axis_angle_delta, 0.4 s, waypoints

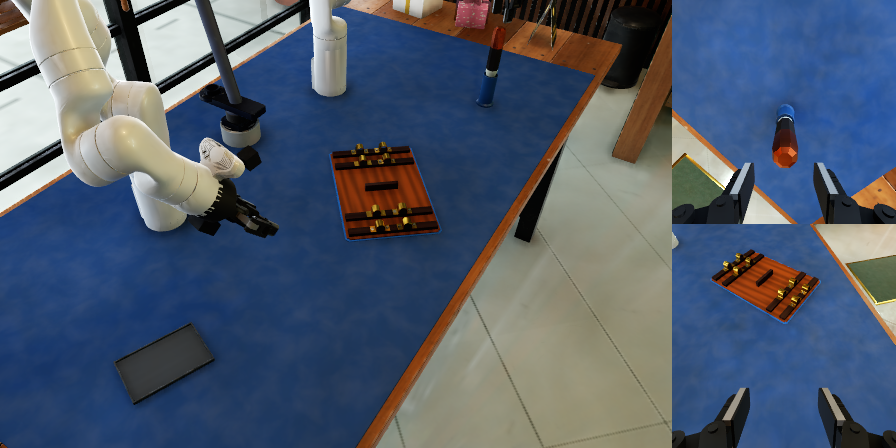R 381 -373 961, 15 62 -77, 97 -25 0, 60. L 467 501 1031, 3 1 -100, -74 67 -1, 52. Camera 875 -877 1617, -40 60 -70, 83 55 0

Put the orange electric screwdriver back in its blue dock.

done
